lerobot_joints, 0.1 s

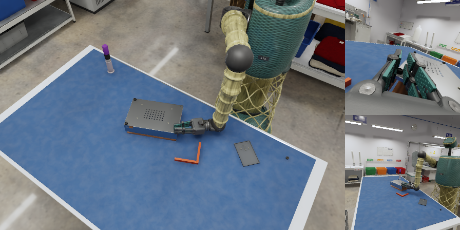R joints 112 -11 1 115 73 90 4, 676 -351 879, 46 -89 4, -89 -46 0, 15. Torso joints 648. Base. Camera 1462 -102 2132, -56 -20 -81, -32 95 -1
{"j1.pos": 111.7, "j2.pos": -10.8, "j3.pos": 1.0, "j4.pos": 114.7, "j5.pos": 73.4, "j6.pos": 90.2, "j7.pos": 4.3, "grip.pos": 13, "t1.pos": 647.7, "forward.pos": 0.0, "left.pos": 0.0, "turn_left.pos": 0.0}

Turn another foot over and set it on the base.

{"j1.pos": 111.7, "j2.pos": -10.8, "j3.pos": 1.0, "j4.pos": 114.7, "j5.pos": 73.4, "j6.pos": 90.2, "j7.pos": 4.2, "grip.pos": 26, "t1.pos": 647.5, "forward.pos": 0.0, "left.pos": 0.0, "turn_left.pos": 0.0}
